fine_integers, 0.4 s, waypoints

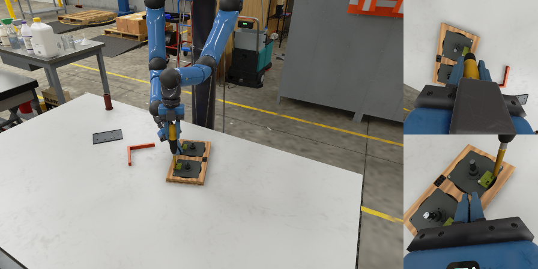R 630 168 57, 38 64 -67, 86 -51 0, 8. L 718 191 207, 14 6 -99, 39 -92 0, 31. Base. Camera 1494 615 791, -78 -30 -55, -37 93 1
62962,16791,5674,-22117,-12693,-9882,750,71844,19093,20655,-30413,-6091,-2394,3074,0,0,0

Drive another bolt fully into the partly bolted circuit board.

62954,16800,5678,-22118,-12693,-9882,875,71766,19293,20618,-30406,-6080,-2343,0,1,-15,-3
